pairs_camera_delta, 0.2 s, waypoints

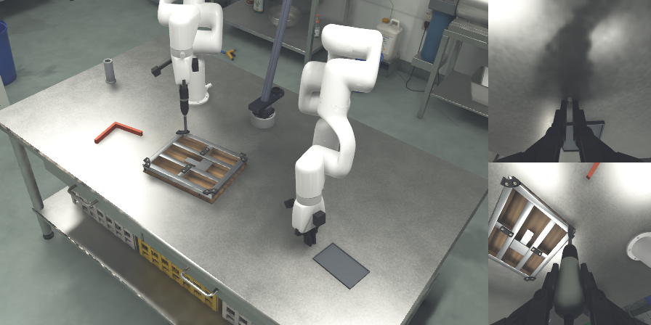R -218 -262 1797, -4 75 66, -16 -65 74, 31. L 207 235 1568, 9 85 52, 81 -36 46, 9. Camera 1989, 3 -75 -66

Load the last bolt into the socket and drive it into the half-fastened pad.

R: position x=-1 y=+5 z=+7 rotation rx=-0.6 ry=-0.1 rz=+0.2 grip=-31 | L: position x=+0 y=+1 z=+0 rotation rx=-0.1 ry=+0.0 rz=+0.0 grip=+1
